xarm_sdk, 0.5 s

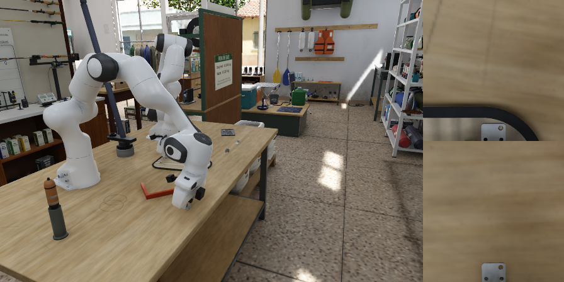R 629 -373 28, -26 0 -96, 1 100 0, 34. L 256 41 33, -26 -3 -97, -13 99 0, 28. Camera 1134 -1221 605, -40 86 -32, 91 42 -2
right.set_servo_cartesian([628.5, -372.6, 27.6, -179.9, -15.4, 179.3])
right.set_gripper_position(364)
left.set_servo_cartesian([256.4, 40.7, 33.3, 180.0, -15.1, -172.3])
left.set_gripper_position(303)

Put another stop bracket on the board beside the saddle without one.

right.set_servo_cartesian([628.4, -372.5, 25.2, -179.9, -15.1, 179.3])
right.set_gripper_position(321)
left.set_servo_cartesian([256.4, 40.6, 33.1, 180.0, -15.1, -172.3])
